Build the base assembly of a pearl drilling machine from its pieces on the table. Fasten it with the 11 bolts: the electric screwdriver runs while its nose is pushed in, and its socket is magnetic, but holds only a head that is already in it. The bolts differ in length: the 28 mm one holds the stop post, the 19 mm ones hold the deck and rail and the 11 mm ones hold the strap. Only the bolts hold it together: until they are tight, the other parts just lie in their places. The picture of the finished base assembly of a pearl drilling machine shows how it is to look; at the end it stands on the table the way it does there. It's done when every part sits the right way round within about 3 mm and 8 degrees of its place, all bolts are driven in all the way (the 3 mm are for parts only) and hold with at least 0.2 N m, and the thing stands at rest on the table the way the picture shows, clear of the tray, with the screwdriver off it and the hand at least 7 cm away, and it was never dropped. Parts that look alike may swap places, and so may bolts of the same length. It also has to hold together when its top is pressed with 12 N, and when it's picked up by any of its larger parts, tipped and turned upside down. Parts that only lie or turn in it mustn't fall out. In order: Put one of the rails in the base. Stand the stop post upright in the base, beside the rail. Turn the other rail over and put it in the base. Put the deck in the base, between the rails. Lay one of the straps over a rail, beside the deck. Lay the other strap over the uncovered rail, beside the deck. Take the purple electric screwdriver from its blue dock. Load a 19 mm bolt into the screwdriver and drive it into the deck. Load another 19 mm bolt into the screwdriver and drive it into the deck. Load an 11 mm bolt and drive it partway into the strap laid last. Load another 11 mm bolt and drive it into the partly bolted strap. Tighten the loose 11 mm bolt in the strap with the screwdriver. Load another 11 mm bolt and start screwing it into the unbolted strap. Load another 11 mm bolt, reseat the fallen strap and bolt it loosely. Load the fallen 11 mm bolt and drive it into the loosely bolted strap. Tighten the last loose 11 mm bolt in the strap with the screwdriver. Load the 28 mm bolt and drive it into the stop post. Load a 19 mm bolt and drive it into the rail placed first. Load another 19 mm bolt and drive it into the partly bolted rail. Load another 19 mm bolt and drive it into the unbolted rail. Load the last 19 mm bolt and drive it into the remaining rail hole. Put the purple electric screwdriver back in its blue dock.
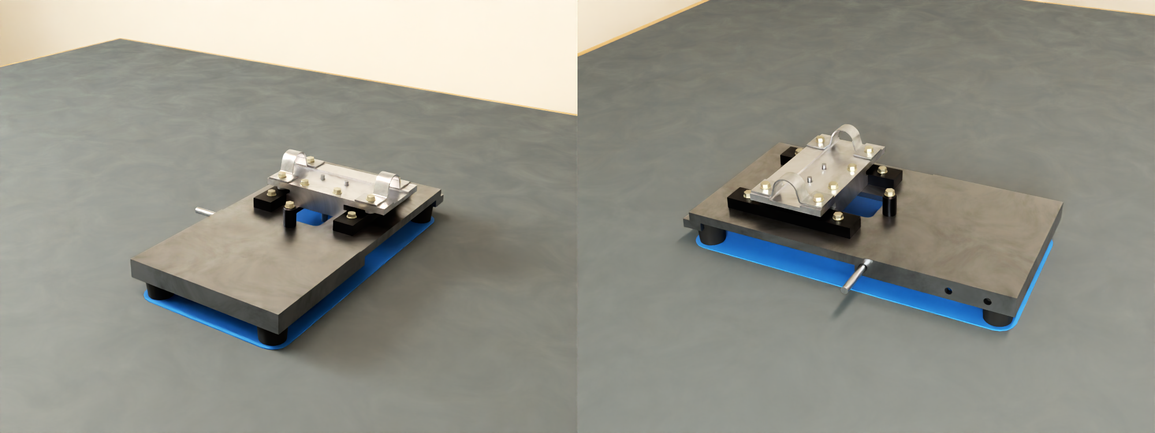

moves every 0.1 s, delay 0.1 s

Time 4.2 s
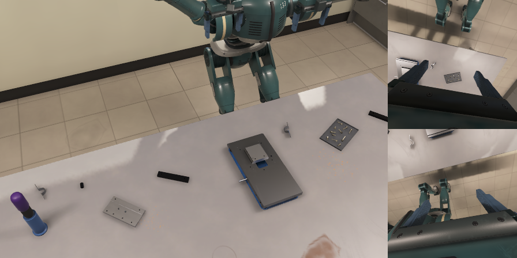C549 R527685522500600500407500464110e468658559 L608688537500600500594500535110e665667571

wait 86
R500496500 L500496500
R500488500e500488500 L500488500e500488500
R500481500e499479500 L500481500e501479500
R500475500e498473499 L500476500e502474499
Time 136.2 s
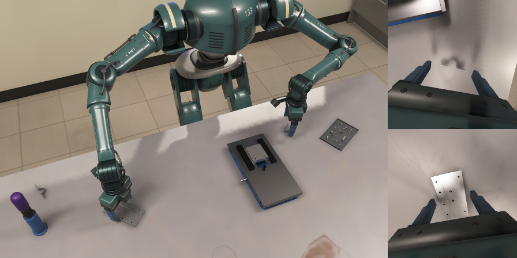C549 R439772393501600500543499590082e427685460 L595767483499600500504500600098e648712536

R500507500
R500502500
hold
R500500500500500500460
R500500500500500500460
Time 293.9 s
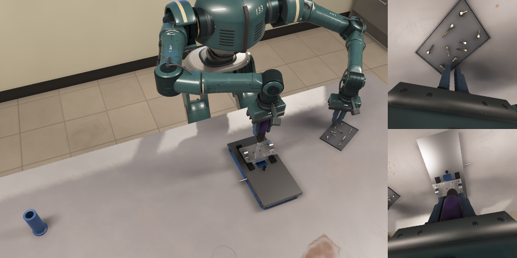C549 R557727439499600500407500464035e483676448 L647771491499600500401499517011e665709564

R499499500
R498499500
hold
R499499501
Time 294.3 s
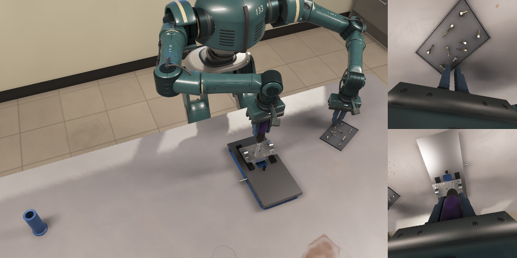C549 R556727439500600500407500464035e482676448 L647771491499600500401499517011e665708564

R499499502
R500499502
R501499502
hold
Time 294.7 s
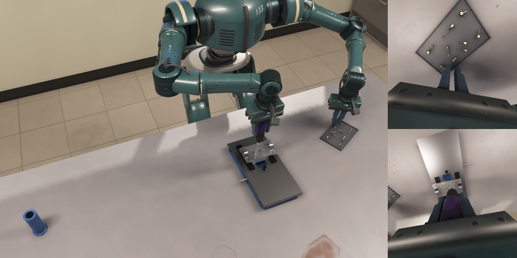C549 R556727439501600500407501464035e481676448 L647771491499600500401499517011e665708564

R500499500
R500499499
R500500499501500500500
hold
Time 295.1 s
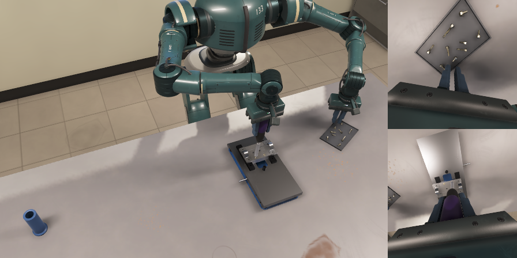C549 R556727439500600500407500464035e482676448 L647771491499600500401499517011e665708564

R500499501
hold
hold
hold
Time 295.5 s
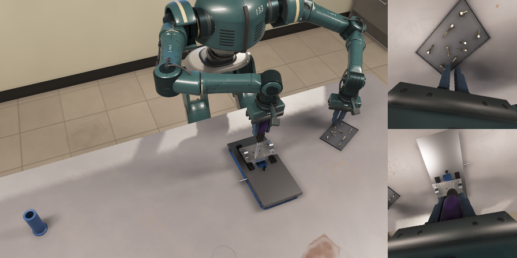C549 R556727439500600500407500464035e482676448 L647771491499600500401499517011e665708564

R500502500
R500505500
R500508500
R500508501
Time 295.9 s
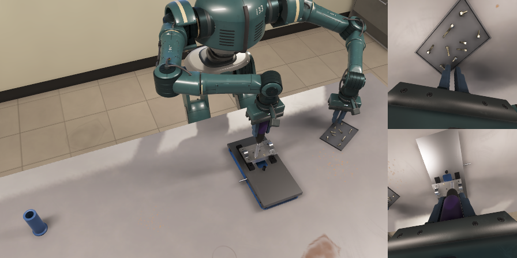C549 R556728439500600500407500464035e482676448 L647771491499600500401499517011e665708564

R500509501
hold
hold
hold
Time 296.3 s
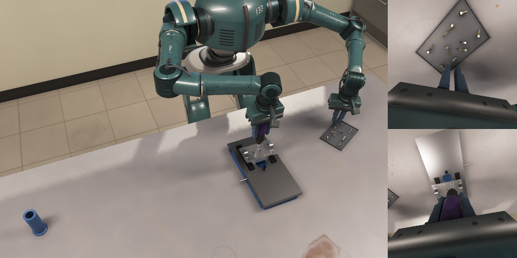C549 R556729439500600500407500464035e482677448 L647771492499600500401500517011e665708564

hold
hold
hold
hold
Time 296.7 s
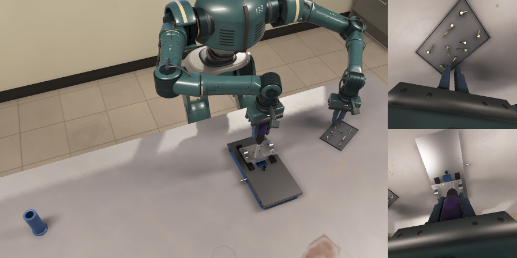C549 R556729439500600500407500464035e482677448 L647771492499600500401500517011e665709564

Re500508500
Le500501499
R500506500 L500500500501500500500
hold
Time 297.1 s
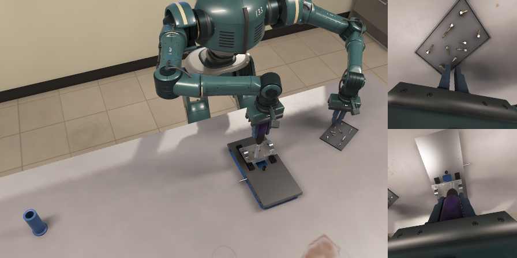C549 R556729439500600500407500464035e482678448 L647771492499600500401499517011e665709564

hold
hold
hold
hold
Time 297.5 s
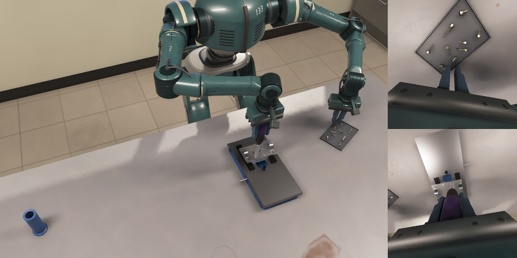C549 R556730439500600500407500464035e482678448 L647771492499600500401499517011e665709564

R500506501
hold
hold
hold
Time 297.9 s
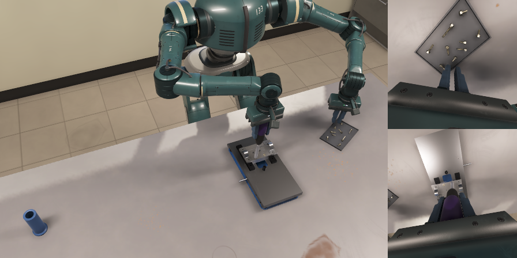C549 R556730439500600500407500464035e482678448 L647771492499600500401499517011e665709564

R500506501
hold
hold
R500506500
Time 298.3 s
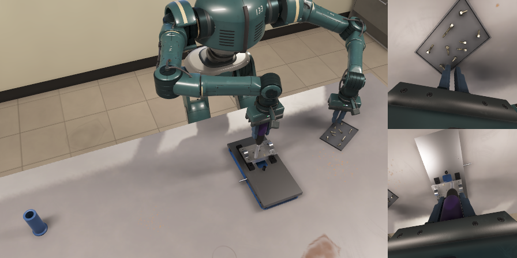C549 R556730439500600500407500464035e482678448 L647771492499600500401499517011e665709564

hold
hold
R500506501
hold
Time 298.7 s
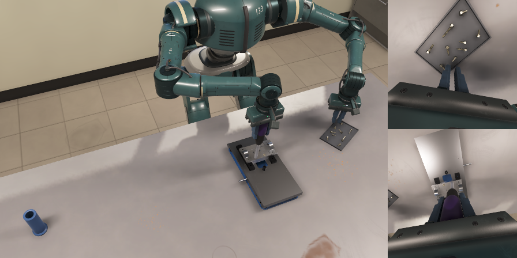C549 R556730439500600500407500464035e482678448 L647771492499600500401499517011e665709564

hold
R499506500
hold
R500506501
